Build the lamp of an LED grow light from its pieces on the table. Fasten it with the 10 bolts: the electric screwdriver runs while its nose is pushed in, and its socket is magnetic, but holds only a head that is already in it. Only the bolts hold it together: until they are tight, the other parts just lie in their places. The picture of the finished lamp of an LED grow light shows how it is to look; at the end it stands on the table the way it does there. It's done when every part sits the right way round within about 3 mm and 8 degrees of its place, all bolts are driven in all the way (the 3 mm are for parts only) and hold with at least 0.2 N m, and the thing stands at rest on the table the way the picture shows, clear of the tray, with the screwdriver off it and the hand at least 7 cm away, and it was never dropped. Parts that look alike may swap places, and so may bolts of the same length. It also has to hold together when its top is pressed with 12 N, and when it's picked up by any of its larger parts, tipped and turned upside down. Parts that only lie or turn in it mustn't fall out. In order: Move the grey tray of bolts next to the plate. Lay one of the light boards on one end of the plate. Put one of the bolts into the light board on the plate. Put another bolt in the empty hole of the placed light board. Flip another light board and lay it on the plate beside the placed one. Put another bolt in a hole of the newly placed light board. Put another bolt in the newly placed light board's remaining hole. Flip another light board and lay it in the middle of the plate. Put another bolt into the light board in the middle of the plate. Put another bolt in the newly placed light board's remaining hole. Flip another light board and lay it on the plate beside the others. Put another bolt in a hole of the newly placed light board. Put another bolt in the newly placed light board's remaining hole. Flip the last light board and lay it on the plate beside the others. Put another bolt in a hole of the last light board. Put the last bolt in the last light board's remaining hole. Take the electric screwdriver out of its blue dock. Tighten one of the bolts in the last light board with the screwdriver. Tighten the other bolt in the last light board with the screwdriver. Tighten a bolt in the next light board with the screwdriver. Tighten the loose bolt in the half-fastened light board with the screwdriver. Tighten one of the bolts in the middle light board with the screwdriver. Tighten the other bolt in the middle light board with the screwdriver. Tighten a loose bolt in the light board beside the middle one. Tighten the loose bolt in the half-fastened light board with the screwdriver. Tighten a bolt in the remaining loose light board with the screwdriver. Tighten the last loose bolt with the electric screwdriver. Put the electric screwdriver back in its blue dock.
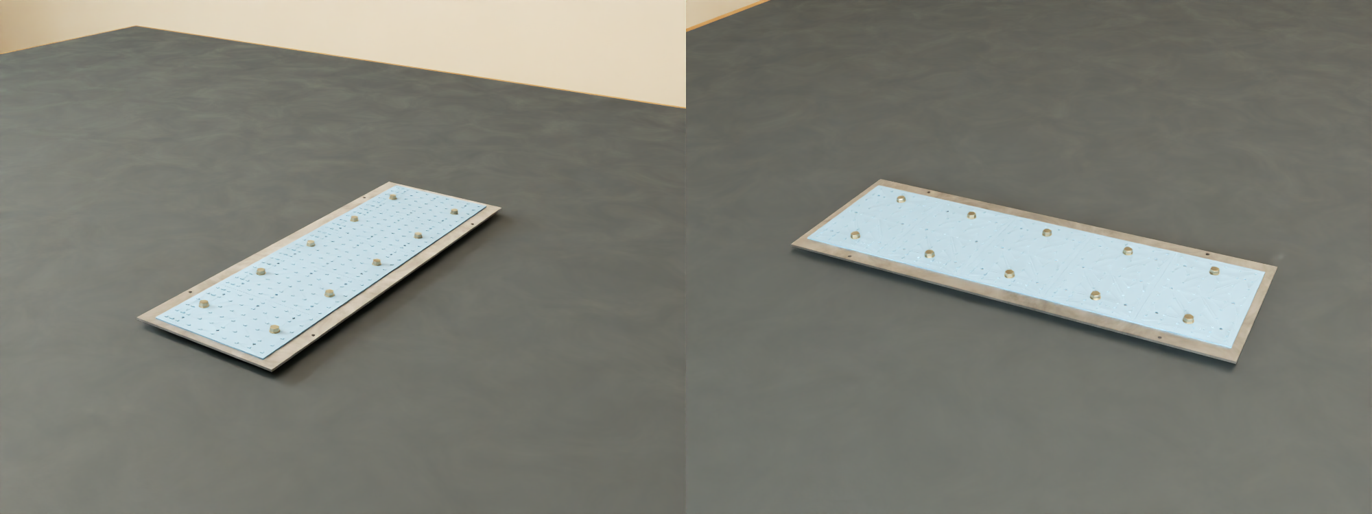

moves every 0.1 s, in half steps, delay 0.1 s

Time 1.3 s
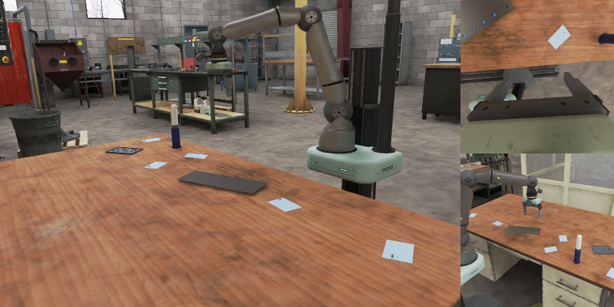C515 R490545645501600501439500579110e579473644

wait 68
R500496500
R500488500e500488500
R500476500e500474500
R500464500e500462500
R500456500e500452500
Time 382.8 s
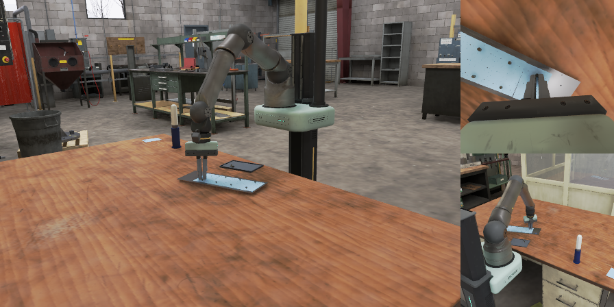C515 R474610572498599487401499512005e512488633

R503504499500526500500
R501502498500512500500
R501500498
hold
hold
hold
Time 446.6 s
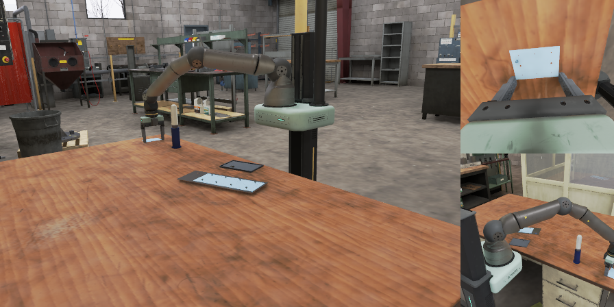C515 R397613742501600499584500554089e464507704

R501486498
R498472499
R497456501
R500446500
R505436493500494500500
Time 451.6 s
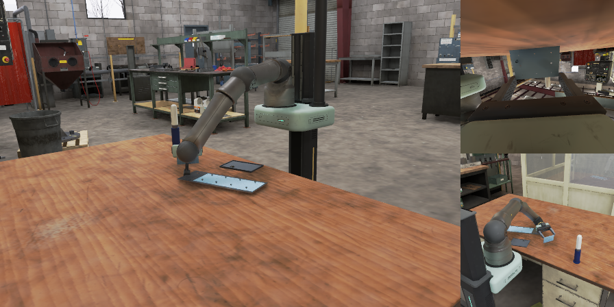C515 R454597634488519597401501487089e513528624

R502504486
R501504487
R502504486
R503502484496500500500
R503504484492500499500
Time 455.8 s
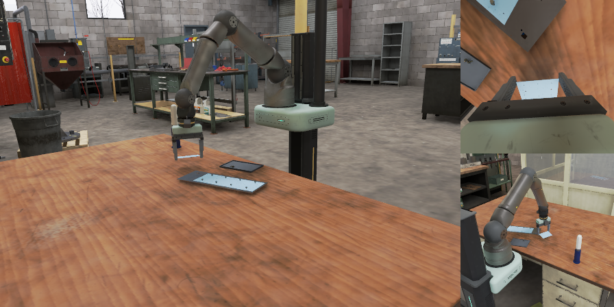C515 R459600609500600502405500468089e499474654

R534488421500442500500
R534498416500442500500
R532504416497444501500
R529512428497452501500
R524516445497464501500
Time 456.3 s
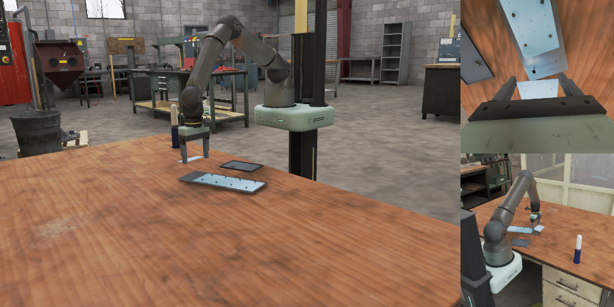C515 R468598586499600501436500424089e501481646

R516522468497478501500
R509524489499490502500
R503520497500496500500
R500512500
R499506502
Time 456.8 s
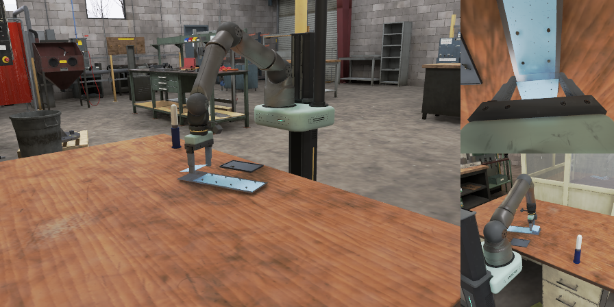C515 R471604580498600500448499415089e500486643

hold
hold
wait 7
R500502500
R499506502
R501510503500502500500
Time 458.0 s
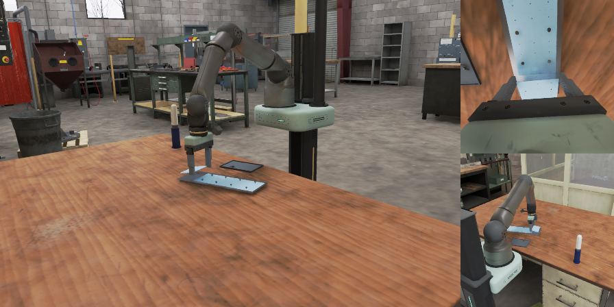C515 R471605580498600500448499415089e500486643

R501514503
R500518500
R498516499
R498512499
R500510500
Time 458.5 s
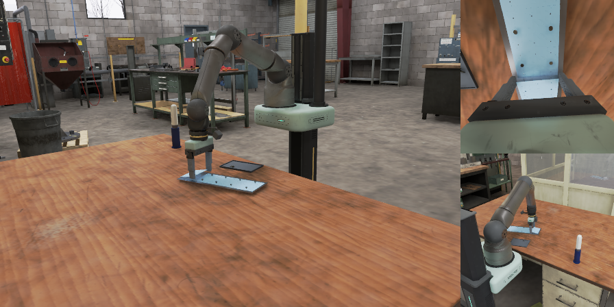C515 R471609580499600500447499415089e500489642

R500508500
hold
R500504500501500498500
hold
hold
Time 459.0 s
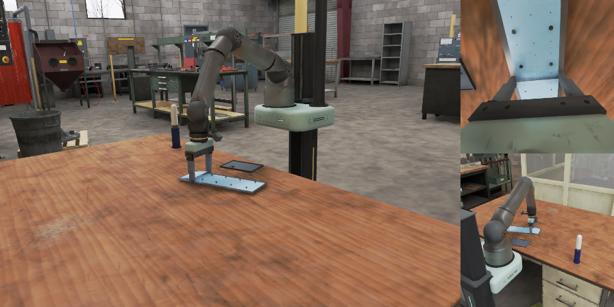C515 R471610580499600500447500415089e500490641

hold
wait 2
R499500502500500500514
R500500500500500500503
R500500500500500500504
hold
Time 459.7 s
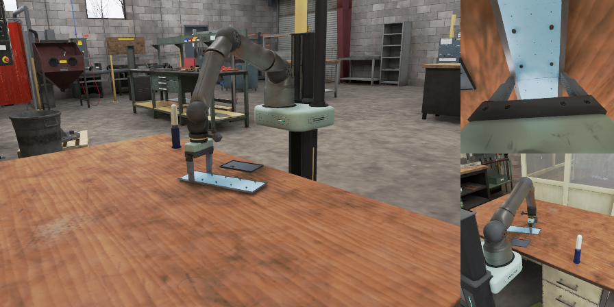C515 R471610580499600500447500415094e499490641

hold
hold
R498498499
R498492499
R499482502
R499470502
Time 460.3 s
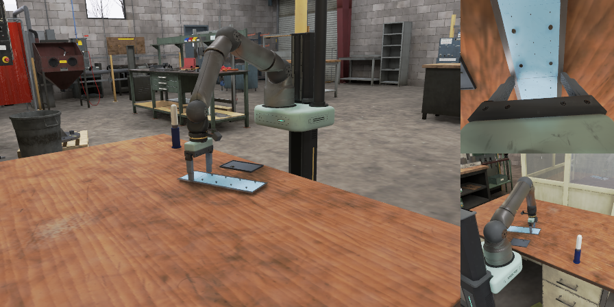C515 R471608581499600500447500415097e500489642

R498464499
R498470499
R500482500
hold
hold
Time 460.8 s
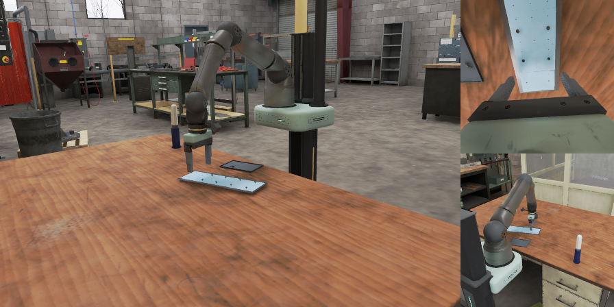C515 R470602581499600500447500415097e500484644

hold
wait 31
R502492501
R506484502500504500500
R509478508500512500500
R513476514500520500460
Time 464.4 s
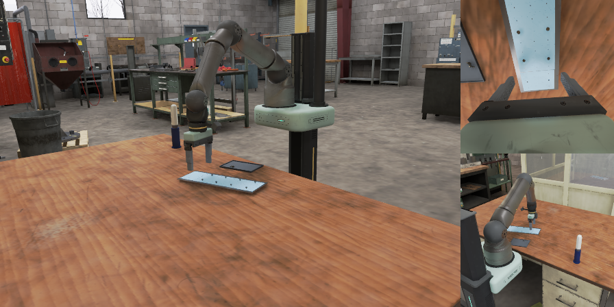C515 R471599581499600500445499417097e502482645

R521476522500534500460
R529480530501548498460e534460502
R533488534501556498460
R535496535501560498465
R535500535503560499500
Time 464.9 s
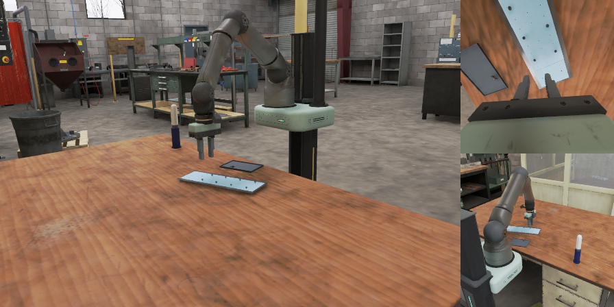C515 R479595588499600500416500446011e510471646

R535500535502562501500
R536502537500562500500
R536506537500562500500
R536508537500562500500
R538510538500562500500
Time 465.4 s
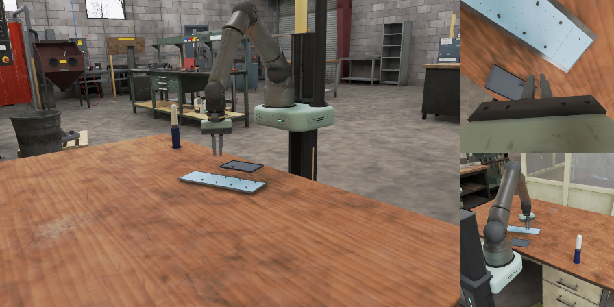C515 R489595599500600501400500504011e520464645

R537510540500562500500
R537512540501562498500
R536512537501560498500
R535516535500556500500
R529520528500548500500
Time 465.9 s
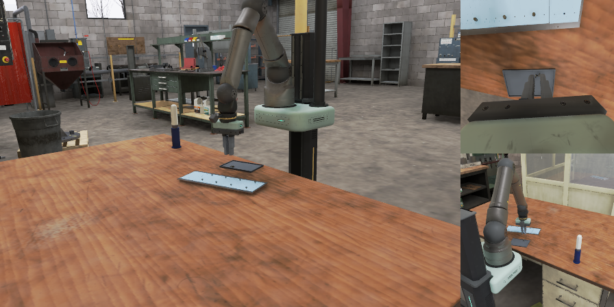C515 R499599609501600501420500560011e528461644

R521524522500538500500
R514526513500524500500
R508526506500512500500
R504520502
R500512500
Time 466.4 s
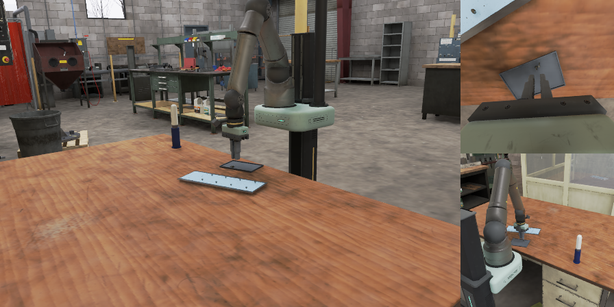C515 R504605613500600501438500579011e529464641

R500506500
hold
hold
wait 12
R500504500
R501510498
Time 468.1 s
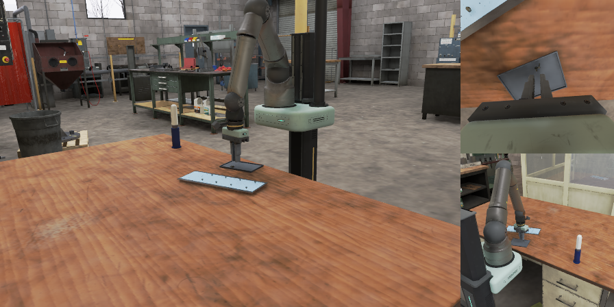C515 R504607613500600501438500578011e528465641

R499514497
R499518497501500498500
R499516497
R498512499
R500506500
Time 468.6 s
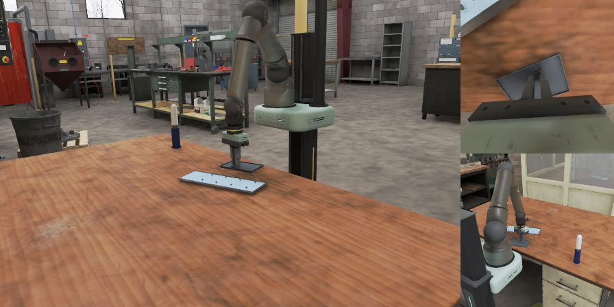C515 R504611613501600501438500578011e526468639

R500504500
R502504501
hold
R500500500
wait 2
R500500500500500500497
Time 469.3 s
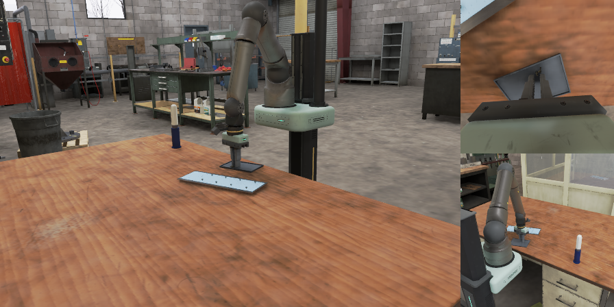C515 R504611613501600501438500578011e526468638

hold
R500500500500500500497
hold
hold
hold
